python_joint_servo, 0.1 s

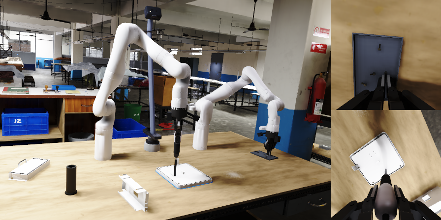R joints 21 24 -17 96 6 59 21, 429 -85 210, 0 4 -100, 87 -50 -2, 34. L joints -90 59 -59 104 62 56 173, 317 696 28, 0 0 -100, -18 98 0, 2. Camera 1456 -725 551, -86 47 -18, 47 88 8
right.servo_j([0.358, 0.418, -0.290, 1.682, 0.103, 1.037, 0.375])
right.gripper.move(0.034)
left.servo_j([-1.567, 1.027, -1.022, 1.824, 1.082, 0.973, 3.012])
left.gripper.move(0.002)

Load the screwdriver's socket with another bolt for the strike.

right.servo_j([0.367, 0.429, -0.287, 1.674, 0.110, 1.047, 0.366])
right.gripper.move(0.000)
left.servo_j([-1.567, 1.029, -1.021, 1.824, 1.084, 0.972, 3.011])
left.gripper.move(0.003)
